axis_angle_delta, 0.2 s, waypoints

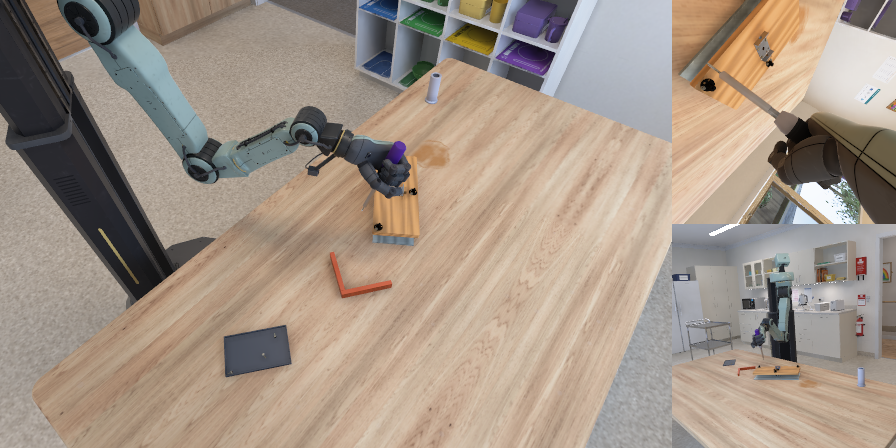R 598 -416 235, 26 -93 -28, 92 32 -23, 0, tips 44 76 123, 27 49 77, 7 48 77, -13 45 71. Base. Camera 229 -986 945, 21 59 -78, 94 -34 0

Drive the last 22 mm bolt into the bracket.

position: 6.8 5.5 2.1; rotation: -0.45 -0.80 0.38 10.0; thumb: 0.0 0.1 -0.1; index: 0.1 0.7 -0.8; middle: 0.0 0.7 -0.4; ring: 0.0 0.2 -0.3
